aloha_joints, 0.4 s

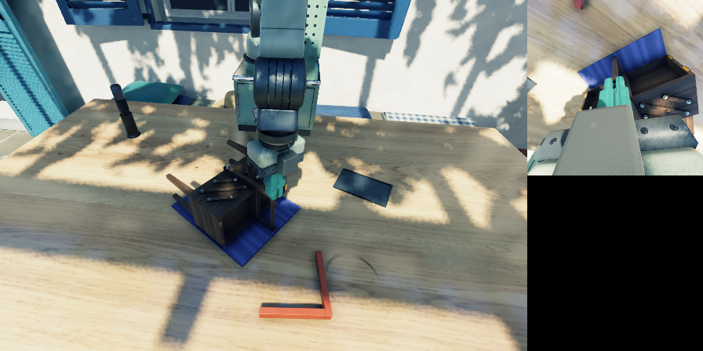R joints -11 41 -4 111 6 28 -37, 449 36 138, 0 0 -100, 65 -76 0, 5. Camera 816 61 502, -74 -9 -66, -14 99 1
[-0.201, 0.722, -0.071, 1.935, 0.103, 0.486, -0.642, 0.05]

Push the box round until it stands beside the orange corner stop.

[-0.180, 0.721, -0.046, 1.935, 0.067, 0.485, -0.712, 0.00]
